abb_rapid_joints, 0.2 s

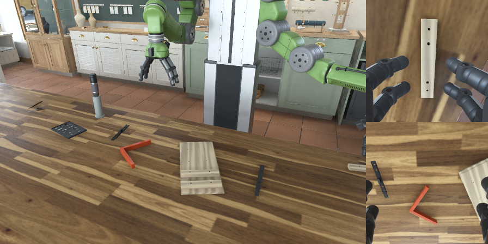R joints -4 -61 96 83 105 165 19, 345 -177 257, 0 0 -100, 0 100 0, 126, tips 18 -74 147, 18 74 147, -18 74 147, -18 -74 147. L joints 66 5 46 37 34 -108 -19, 277 631 54, 0 0 -100, -98 -21 0, 44, tips 18 30 146, 18 -30 146, -18 -29 147, -18 30 147. Torso joints 767. Base. Camera 1235 363 589, -80 -39 -46, -43 90 -1
T_ROB_R: MoveAbsJ [-4.2,-61.1,96.3,83.2,104.8,165.0,18.9], vmax, fine, tool0;
T_ROB_R: g_MoveTo 126.1;
T_ROB_R: Set_thumb [18.4,-73.8,146.7];
T_ROB_R: Set_index [18.4,73.7,146.7];
T_ROB_R: Set_middle [-18.4,73.7,146.7];
T_ROB_R: Set_ring [-18.4,-73.7,146.7];
T_ROB_L: MoveAbsJ [65.7,5.3,46.1,37.4,34.4,-107.6,-18.9], vmax, fine, tool0;
T_ROB_L: g_MoveTo 43.6;
T_ROB_L: Set_thumb [18.4,29.8,146.4];
T_ROB_L: Set_index [18.4,-29.8,146.4];
T_ROB_L: Set_middle [-18.4,-29.4,146.7];
T_ROB_L: Set_ring [-18.4,29.9,146.5];
Set_torso [767.2];
Set_base [0.0,0.0,0.0];

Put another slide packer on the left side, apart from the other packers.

T_ROB_R: Set_index [18.4,73.6,146.7];
T_ROB_R: Set_middle [-18.4,73.6,146.7];
T_ROB_L: MoveAbsJ [65.6,6.0,44.4,36.9,33.5,-105.6,-19.3], vmax, fine, tool0;
T_ROB_L: g_MoveTo 44.0;
T_ROB_L: Set_thumb [18.4,29.6,146.4];
T_ROB_L: Set_index [18.4,-29.7,146.5];
T_ROB_L: Set_middle [-18.4,-29.7,146.8];
T_ROB_L: Set_ring [-18.4,30.2,146.6];
Set_base [-0.1,0.2,0.0];
